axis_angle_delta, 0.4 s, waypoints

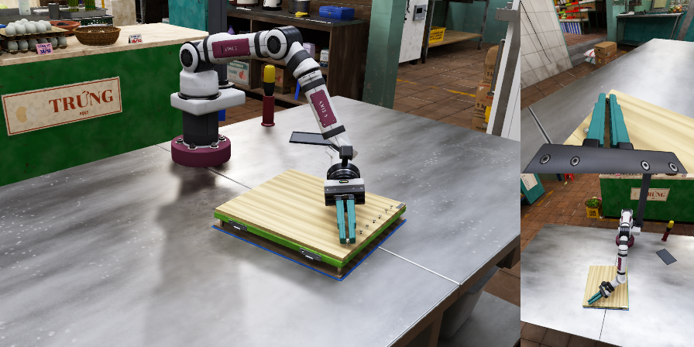R 623 -145 61, 63 -70 -34, -77 -62 -13, 6. Camera 1113 -875 559, -65 65 -40, 70 71 2

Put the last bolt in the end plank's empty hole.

position: 0.0 0.0 0.0; rotation: -0.16 0.96 -0.23 0.1; gripper: 2.1
